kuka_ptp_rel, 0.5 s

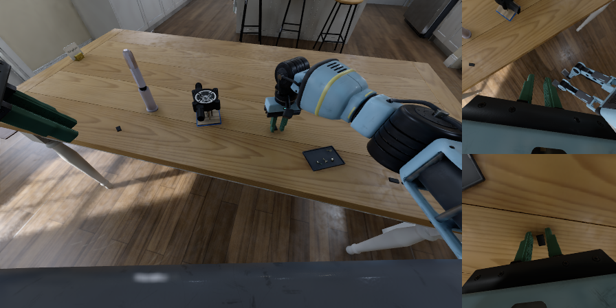R joints 108 16 -81 48 -102 88 -154, 660 -181 779, -4 -1 -100, -11 99 -1, 26. L joints 120 72 -58 128 -70 89 1, 404 256 1049, 21 -37 -91, -87 -50 0, 20. Torso joints 355. Base. Head -1 54. Camera 205 -2 1246, 59 -1 -81, -2 -100 0

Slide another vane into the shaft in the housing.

R: PTP_REL {A1 -0.51, A2 -0.44, A3 -0.17, A4 -0.95, A5 -0.18, A6 -0.70, A7 -0.45}
